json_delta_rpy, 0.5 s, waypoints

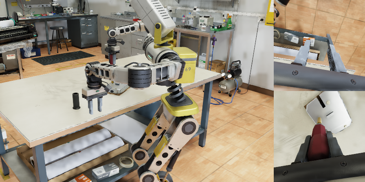R 265 -507 207, 1 -2 -100, -56 83 -2, 32. L 421 196 164, 1 0 -100, 86 51 1, 38. Base. Camera 454 1394 730, -18 -91 -37, -98 19 1

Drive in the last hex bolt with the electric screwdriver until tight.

{"right": {"position": {"x": -0.7, "y": -0.7, "z": -4.6}, "rotation": {"roll": 0.1, "pitch": 0.6, "yaw": 0.0}, "grip": 0.20}, "left": {"position": {"x": 0.3, "y": -0.7, "z": -0.1}}}
